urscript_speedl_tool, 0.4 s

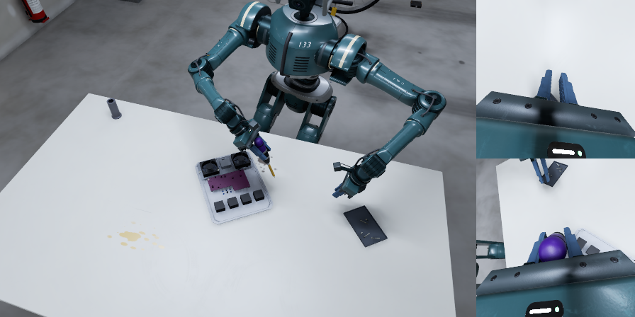R 98 924 760, 67 69 -27, -41 4 -91, 32. L 369 1040 665, -30 94 14, 49 3 87, 16. Base. Camera 1136, 0 78 62, 100 0 0

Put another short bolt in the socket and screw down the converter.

speedl(in_tool([-0.077, 0.053, -0.016, 0.05, -0.67, -0.22]), a=5) # right
rq_move(255) # right
speedl(in_tool([-0.237, 0.009, -0.014, 0.15, -0.51, 0.21]), a=5) # left
rq_move(219) # left
set_base([0.000, 0.000, 0.000])
